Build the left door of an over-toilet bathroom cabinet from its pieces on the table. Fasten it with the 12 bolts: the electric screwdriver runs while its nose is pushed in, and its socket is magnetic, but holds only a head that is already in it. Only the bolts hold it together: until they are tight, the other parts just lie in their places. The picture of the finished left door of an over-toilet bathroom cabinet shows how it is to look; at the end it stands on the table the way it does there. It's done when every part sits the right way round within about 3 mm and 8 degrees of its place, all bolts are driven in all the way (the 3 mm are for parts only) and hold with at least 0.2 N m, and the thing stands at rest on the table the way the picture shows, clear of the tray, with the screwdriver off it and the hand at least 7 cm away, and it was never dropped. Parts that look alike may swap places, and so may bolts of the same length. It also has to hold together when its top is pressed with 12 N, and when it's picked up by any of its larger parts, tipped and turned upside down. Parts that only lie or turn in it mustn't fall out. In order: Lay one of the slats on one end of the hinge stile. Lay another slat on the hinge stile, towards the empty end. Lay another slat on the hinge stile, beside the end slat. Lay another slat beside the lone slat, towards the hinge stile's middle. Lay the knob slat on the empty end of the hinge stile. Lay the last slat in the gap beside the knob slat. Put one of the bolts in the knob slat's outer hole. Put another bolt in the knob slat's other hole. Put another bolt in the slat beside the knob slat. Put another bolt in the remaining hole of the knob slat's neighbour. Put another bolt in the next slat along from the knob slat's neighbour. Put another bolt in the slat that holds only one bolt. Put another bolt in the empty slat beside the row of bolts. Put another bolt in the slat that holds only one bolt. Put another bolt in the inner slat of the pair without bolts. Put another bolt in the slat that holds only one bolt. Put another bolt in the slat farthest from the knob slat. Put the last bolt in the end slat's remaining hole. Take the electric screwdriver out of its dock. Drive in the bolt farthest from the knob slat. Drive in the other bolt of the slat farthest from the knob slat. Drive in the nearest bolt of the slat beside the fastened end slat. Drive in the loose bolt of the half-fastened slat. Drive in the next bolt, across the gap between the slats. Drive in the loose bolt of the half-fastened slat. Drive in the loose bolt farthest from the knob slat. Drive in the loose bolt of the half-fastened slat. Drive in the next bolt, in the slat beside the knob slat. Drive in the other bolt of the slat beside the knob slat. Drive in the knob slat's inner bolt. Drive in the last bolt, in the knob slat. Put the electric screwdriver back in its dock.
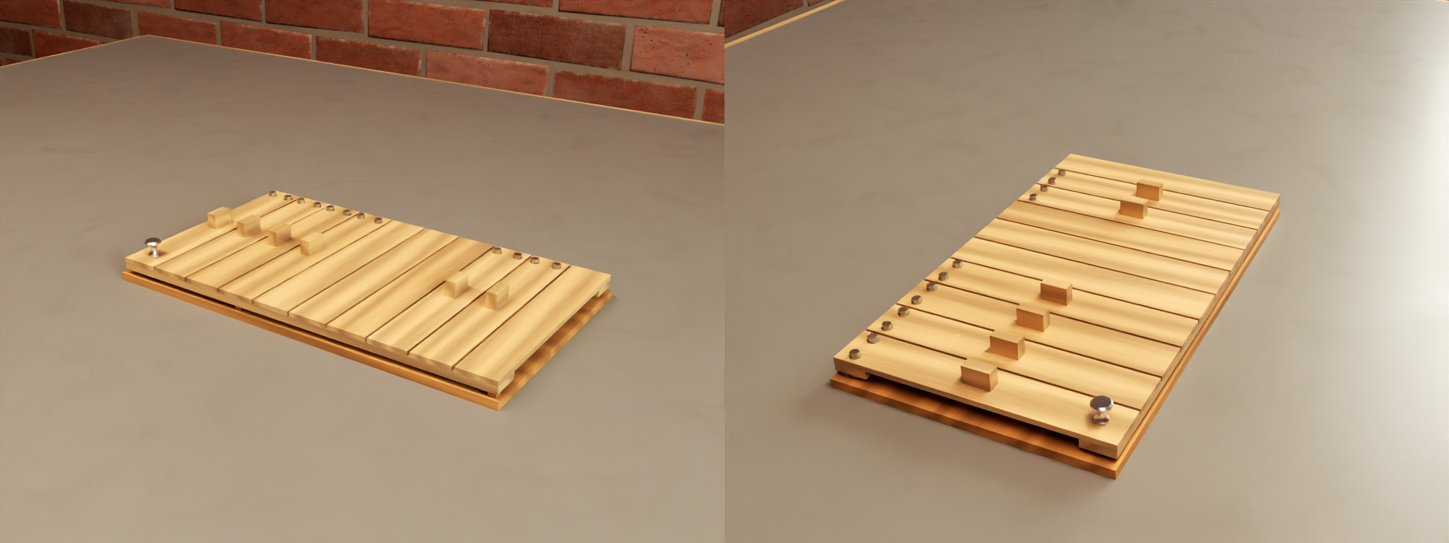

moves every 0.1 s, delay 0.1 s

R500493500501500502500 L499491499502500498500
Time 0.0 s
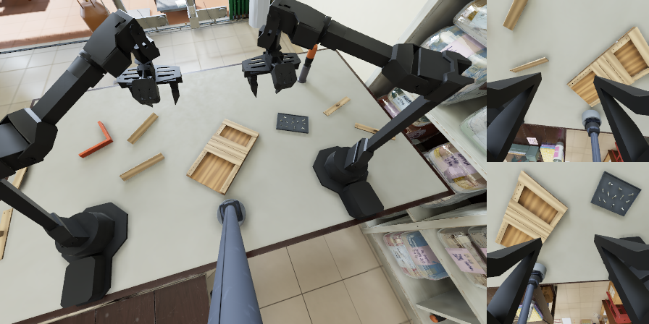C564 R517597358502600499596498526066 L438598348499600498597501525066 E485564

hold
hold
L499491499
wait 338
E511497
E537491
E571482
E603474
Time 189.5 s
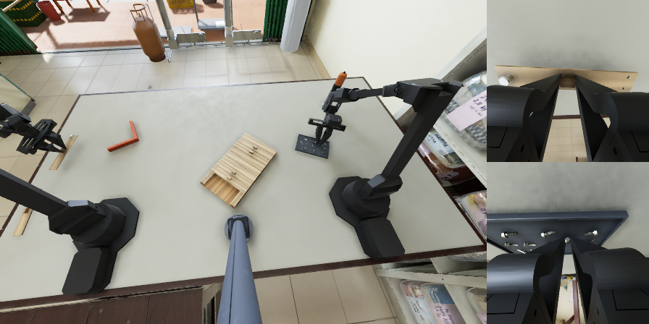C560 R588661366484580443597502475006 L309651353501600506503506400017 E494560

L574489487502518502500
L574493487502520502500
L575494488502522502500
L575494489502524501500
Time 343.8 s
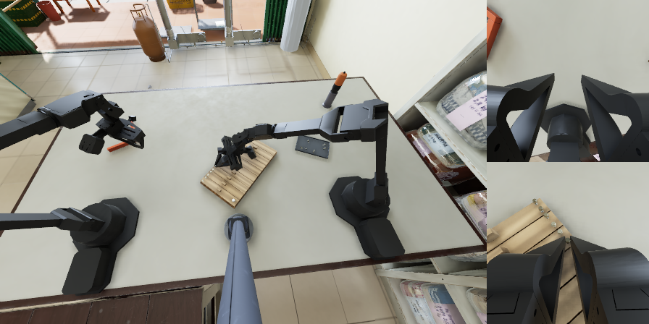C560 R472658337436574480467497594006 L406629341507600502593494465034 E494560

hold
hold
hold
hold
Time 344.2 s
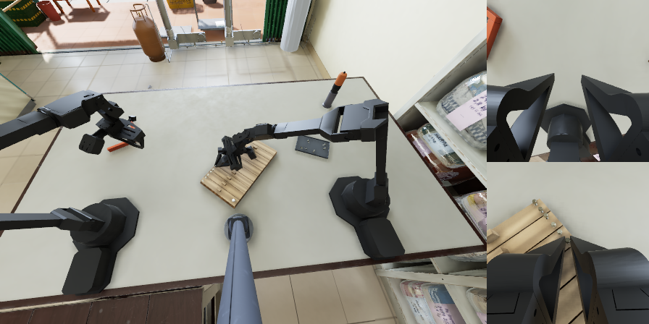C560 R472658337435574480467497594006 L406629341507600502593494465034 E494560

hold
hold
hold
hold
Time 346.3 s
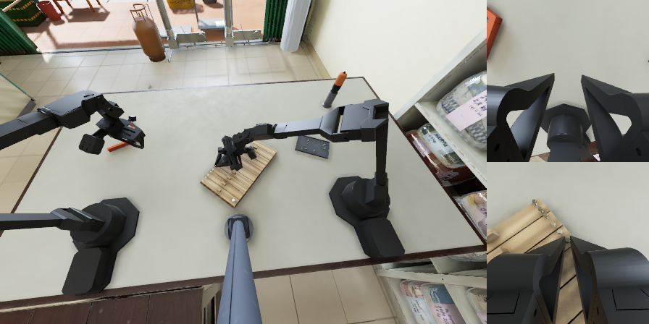C560 R472658337435574480467497595006 L406629341507600502593494465034 E494560

hold
hold
hold
hold
hold
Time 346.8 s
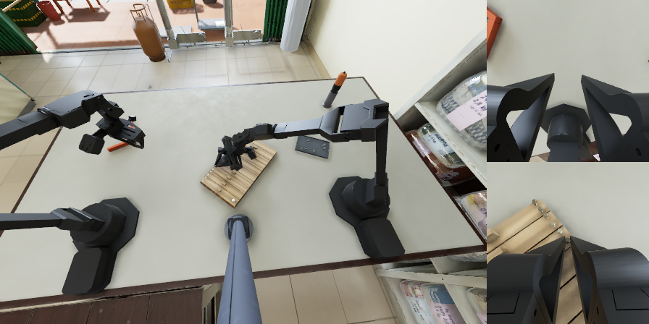C560 R472658337435574480467497595006 L406629341507600502593494465034 E494560

hold
hold
hold
hold
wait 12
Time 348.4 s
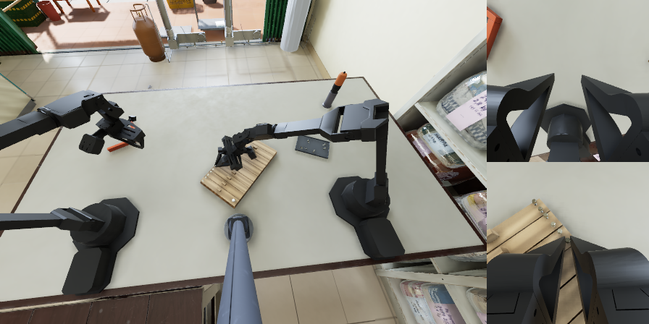C560 R472658337435574480467497595006 L406629341507600502593494465034 E494560

hold
hold
R497482505501501504515
R497482505501501504512
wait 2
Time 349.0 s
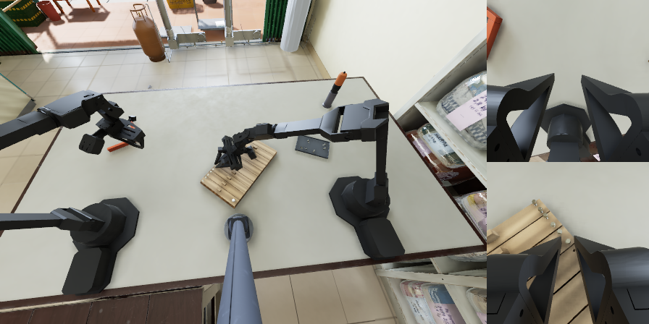C560 R472658337435573480468497595018 L406629341507600502593494465034 E494560

R496481504
R494476505502500504500
R492471506502501505500
R491467506
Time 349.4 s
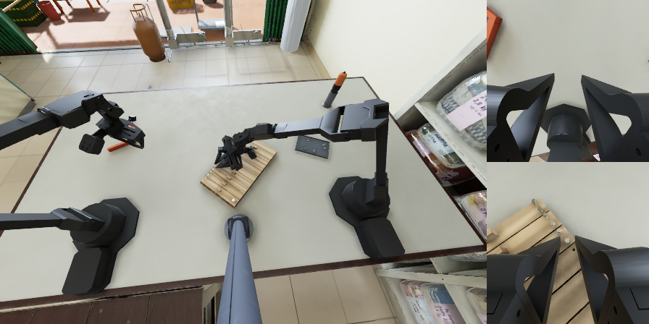C560 R472658337435574480468498595018 L406629341507600502593494465034 E494560

R491462506
R493458505
R497457505503500505493
R510463507507500502500
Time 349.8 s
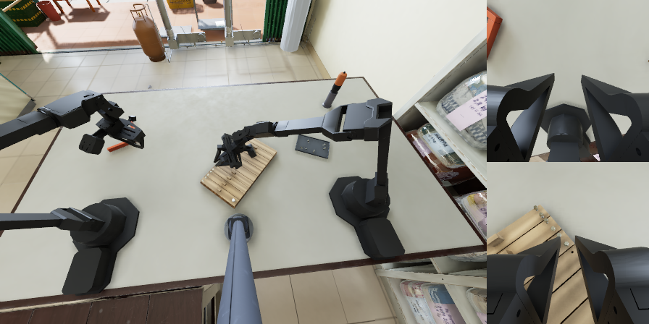C560 R472654337435573480468498595018 L406629341507600502593494465034 E494560

R526470510512499499500
R545478514518498495500
R559484517523497492500
R566486520525497490500
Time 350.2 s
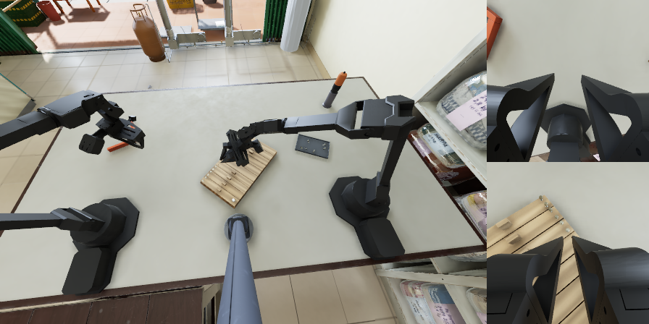C560 R481650339440579487465488593011 L406629341507600502593494465034 E494560

R569487520526496488500
R570489520525496486500
R570490520525496485500
R571490520523496483500
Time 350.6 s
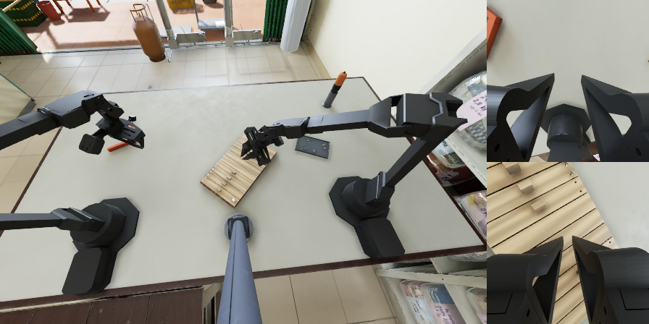C560 R503651344454588506458472586011 L406629341507600502593494465034 E494560

R571490520522496482500
R573491519520497480500
R573492518519498479500
R574492518517500478500
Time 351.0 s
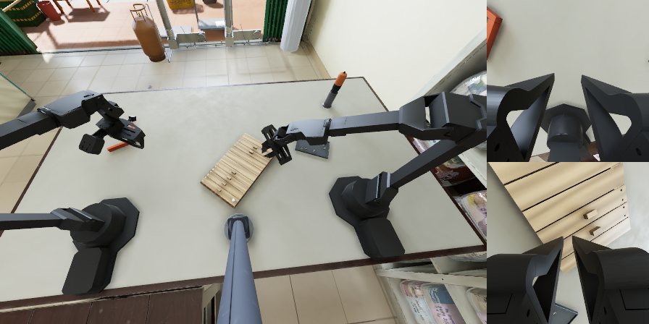C560 R525651348473593524448465578011 L406629341507600502593494465034 E494560

R574493517515501477500
R575493518512503475500
R575493518509505474500
R575493517507507473500
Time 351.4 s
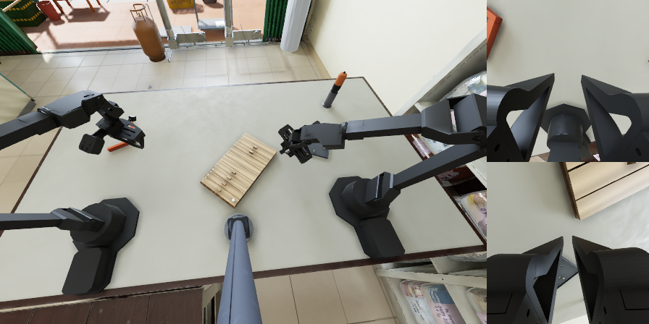C560 R549651353499593537439470573011 L406629341507600502593494465034 E494560

R575493516504509473500
R574497515501511472500
R572500514498512473500
R564506512496512476500
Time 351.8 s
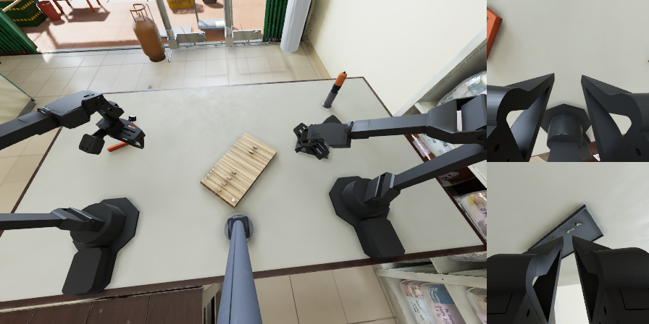C560 R572650357530587538440486579011 L406629341507600502593494465034 E494560

R553511509495511481500
R536513506497508488500
R520512504499505494500
R509510502500503498500
